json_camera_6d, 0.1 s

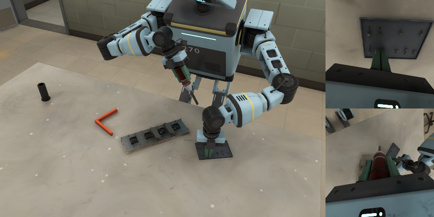R 96 -132 1220, 46 80 39, 71 -6 -70, 36. L 196 196 1183, 1 77 64, 100 4 -7, 2. Base. Camera 921, 0 -77 -64
{"right": {"position": [0.096, -0.132, 1.220], "rotation": [0.537, -0.600, 0.592, 0.707, -0.062, -0.704], "gripper": 0.036}, "left": {"position": [0.196, 0.196, 1.183], "rotation": [0.084, -0.634, 0.769, 0.996, 0.044, -0.072], "gripper": 0.002}, "base": [0.000, 0.000, 0.000]}

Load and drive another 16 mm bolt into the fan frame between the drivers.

{"right": {"position": [0.096, -0.133, 1.219], "rotation": [0.537, -0.600, 0.592, 0.706, -0.063, -0.705], "gripper": 0.027}, "left": {"position": [0.196, 0.196, 1.183], "rotation": [0.084, -0.633, 0.770, 0.996, 0.044, -0.072], "gripper": 0.000}, "base": [0.000, 0.000, 0.000]}
